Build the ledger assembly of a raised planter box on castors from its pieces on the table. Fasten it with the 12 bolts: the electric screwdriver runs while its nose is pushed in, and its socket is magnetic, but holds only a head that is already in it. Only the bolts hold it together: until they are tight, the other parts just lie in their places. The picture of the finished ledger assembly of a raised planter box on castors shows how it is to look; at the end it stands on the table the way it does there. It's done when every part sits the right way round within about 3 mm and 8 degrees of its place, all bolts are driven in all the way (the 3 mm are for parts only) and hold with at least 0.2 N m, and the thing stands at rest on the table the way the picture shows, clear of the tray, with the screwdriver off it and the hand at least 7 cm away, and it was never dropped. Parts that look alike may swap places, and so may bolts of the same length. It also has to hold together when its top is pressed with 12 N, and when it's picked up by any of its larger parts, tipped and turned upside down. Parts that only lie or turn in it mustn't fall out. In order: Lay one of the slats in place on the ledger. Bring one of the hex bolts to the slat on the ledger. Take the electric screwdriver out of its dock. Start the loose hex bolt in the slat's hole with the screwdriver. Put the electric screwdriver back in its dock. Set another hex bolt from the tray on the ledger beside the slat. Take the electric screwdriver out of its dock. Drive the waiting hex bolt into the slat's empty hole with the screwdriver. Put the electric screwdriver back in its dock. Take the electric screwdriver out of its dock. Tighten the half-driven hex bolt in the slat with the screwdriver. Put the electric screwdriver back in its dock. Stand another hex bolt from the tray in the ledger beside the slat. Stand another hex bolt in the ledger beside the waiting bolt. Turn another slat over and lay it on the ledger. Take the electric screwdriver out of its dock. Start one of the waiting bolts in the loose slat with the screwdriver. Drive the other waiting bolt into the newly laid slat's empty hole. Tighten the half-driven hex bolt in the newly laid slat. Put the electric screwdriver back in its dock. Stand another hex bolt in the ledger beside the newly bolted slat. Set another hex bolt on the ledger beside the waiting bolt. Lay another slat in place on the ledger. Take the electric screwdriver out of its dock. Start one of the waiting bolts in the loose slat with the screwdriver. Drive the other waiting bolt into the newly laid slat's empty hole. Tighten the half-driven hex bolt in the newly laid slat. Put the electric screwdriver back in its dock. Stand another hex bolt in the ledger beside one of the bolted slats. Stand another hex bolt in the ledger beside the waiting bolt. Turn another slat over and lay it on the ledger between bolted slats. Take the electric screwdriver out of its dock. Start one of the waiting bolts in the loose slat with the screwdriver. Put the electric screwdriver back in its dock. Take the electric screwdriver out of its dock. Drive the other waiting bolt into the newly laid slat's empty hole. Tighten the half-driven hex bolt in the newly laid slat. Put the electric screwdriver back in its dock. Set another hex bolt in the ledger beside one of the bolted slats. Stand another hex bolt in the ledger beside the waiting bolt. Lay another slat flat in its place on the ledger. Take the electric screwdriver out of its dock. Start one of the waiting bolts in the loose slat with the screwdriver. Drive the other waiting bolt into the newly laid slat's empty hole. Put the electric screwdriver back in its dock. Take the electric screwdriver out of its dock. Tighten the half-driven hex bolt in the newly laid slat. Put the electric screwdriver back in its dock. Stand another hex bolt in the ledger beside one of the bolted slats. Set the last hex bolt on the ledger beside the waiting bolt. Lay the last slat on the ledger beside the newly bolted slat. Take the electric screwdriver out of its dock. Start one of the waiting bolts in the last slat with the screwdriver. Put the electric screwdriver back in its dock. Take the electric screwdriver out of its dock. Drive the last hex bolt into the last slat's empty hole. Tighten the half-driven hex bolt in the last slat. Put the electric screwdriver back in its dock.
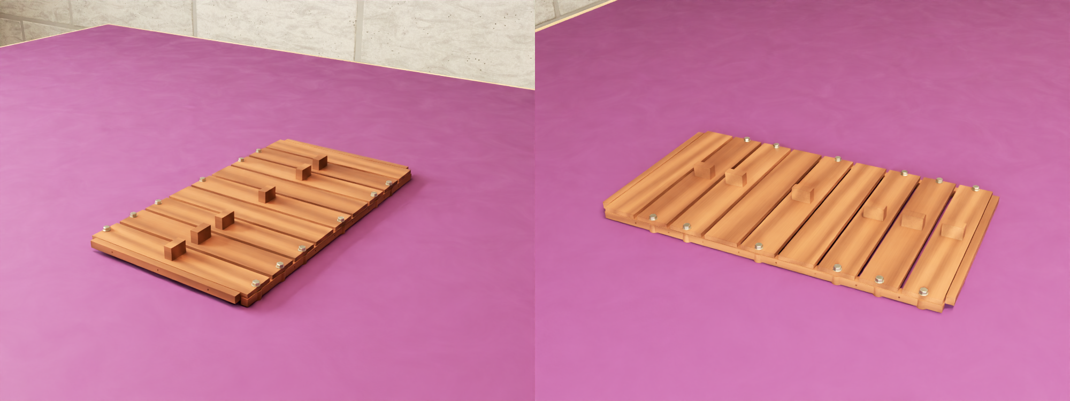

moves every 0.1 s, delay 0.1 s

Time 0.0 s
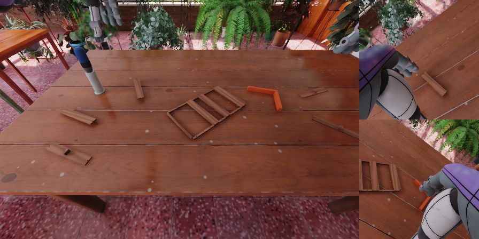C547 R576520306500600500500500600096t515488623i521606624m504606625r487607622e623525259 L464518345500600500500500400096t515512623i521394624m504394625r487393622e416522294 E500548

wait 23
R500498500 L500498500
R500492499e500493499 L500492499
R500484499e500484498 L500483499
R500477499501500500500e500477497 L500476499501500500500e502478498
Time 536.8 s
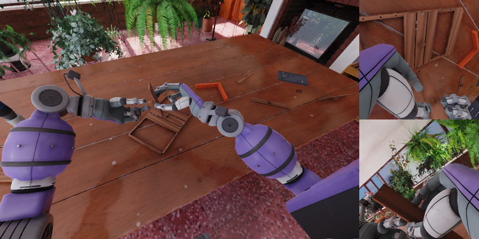C550 R487569335402516490486471595026t516528624i524569625m506569625r490542558e589588267 L474574335599488511492405472011t515472625i515435625m506457574r490460566e429581251 E477550

L505499501
L506500500500500499500e498499500
L506500500
L505500500e495498499
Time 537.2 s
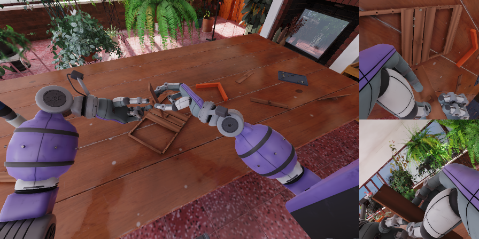C550 R487569335402516491486471595026t516528624i524569625m506569625r490542558e589588267 L477574335598487512491405472010t515471625i515436625m506457574r490460566e429582251 E477550

L505499500
L505499500499500499500
L505499501
Rt500507498 L506500501
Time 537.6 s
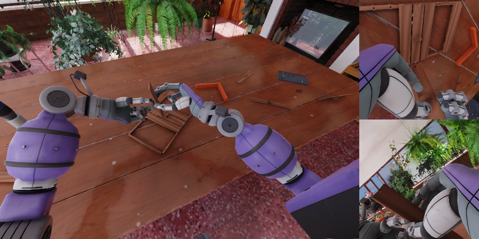C550 R487569335402516491486471595026t516528624i524569625m506569625r490542558e590588267 L479573335598486512490405472010t515471625i515436625m506457574r490460566e428581250 E477550

L505500501
L505500500
L504500500
L499500500
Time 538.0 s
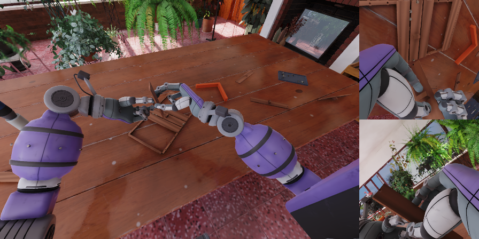C550 R487569335402516491486471595026t516528624i524569625m506569625r490542558e590588267 L481573335598486512489405472010t515471625i515436625m506457574r490460566e429581251 E477550

hold
L499500500
hold
hold
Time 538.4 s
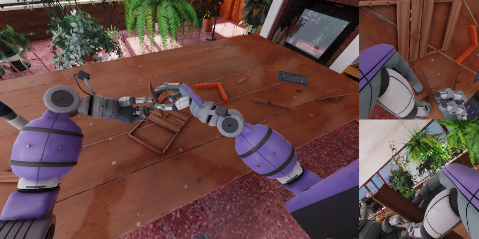C550 R487569335402516490486471595026t515528624i524569625m506569625r490542558e590588267 L481573335598485512489405472010t515471625i515436625m506457574r490460566e429581251 E477550

hold
Lt500497500i500501500
L500500500501499500500t500496499i500502499
L500499500t500492498i501507498m500500498r500500498
Lt501489497i502510497m500500497r500500497
Lm500500497r500500497
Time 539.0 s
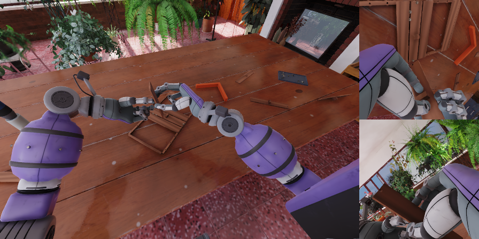C550 R487569335402516491486471595026t515528624i524569625m506569625r490542558e590588267 L481573335598485513490405471006t515468624i515437625m506457574r490460566e429582250 E477550

Li501505499m500500497r500500497
Lm500500497r500500497
L501500500t500495498i500505499m500500497r500500497
Lt500494498i500506498m500500497r500500497
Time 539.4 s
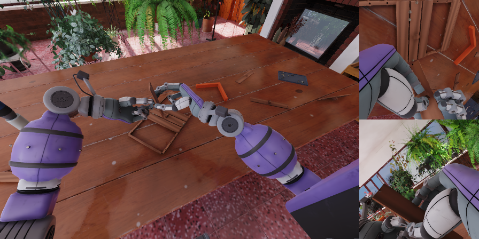C550 R487569335402516491486471595026t515528624i524569625m506569625r490542558e589588267 L481573335598485513490405471000t516462623i517443624m506457570r490460561e429582251 E477550

Li501506498m500500497r500499497
L501500500m500500497
Li501506498m500500497r500499498
Lr500499498
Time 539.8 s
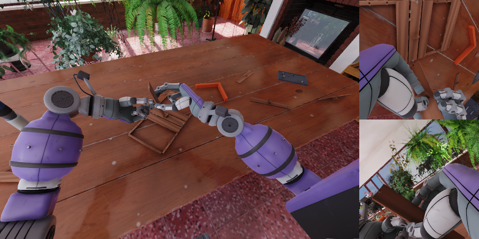C550 R487569335402516491486471595026t515528624i524569625m506569625r490542558e590588267 L482573335598485513490405471000t516462623i516443624m506456566r490459558e429582251 E477550

Lm500499498
Lr500499499
Lm500499499r500499500
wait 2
Rt500503499i500499500m500498499
Rt499500500i500499500m500499500
Rt500499500i500501500m500501500
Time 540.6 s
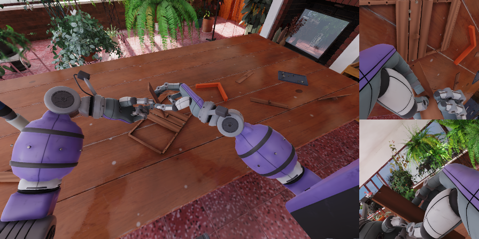C550 R487569335402516491486471595026t515528624i524569625m506569625r490542558e590588267 L482573335598485513490405471000t516462623i516443624m506455563r490457556e429582251 E477550

Rt500499500i500502500m500502500
Rt500499500m500502500
hold
Rt500494500i500505500m500505500r500500501
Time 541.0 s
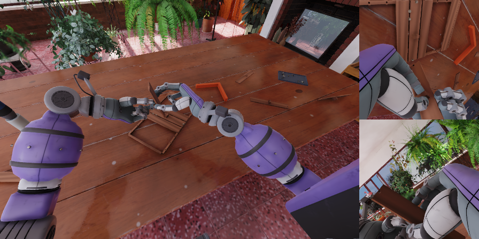C550 R487569335402516490486471595030t515526624i524571625m506571625r490542558e590588267 L482573335598485513490405471000t515462623i516443624m506455563r490457556e429582251 E477550

Rt500491500i500507500m500507500r500499504
Rt500491500i500505500r500499505
Rr500499505 Li501507498
Ri500501500r500499504
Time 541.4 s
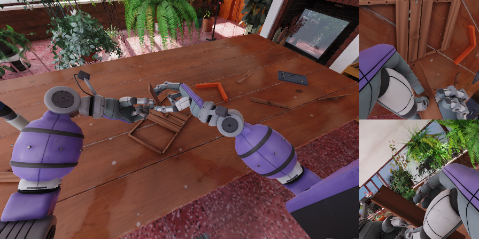C550 R487569335402516490486471595042t515519624i524577625m506576625r490541560e589588267 L482573335598485513490405471000t515462623i516443624m506455563r490457556e429582251 E477550

Rr500499503
hold
Rr500500501 Lt501493498
R504499500
R510498501
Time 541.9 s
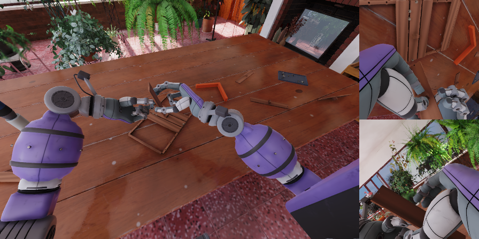C550 R487569335402516491486471595048t515515624i524578625m506578625r490540565e589588267 L482573335598485513490405471000t515462623i516443624m506455563r490457556e429582251 E477550

R516497502
R519497502
R519497502
R516498501
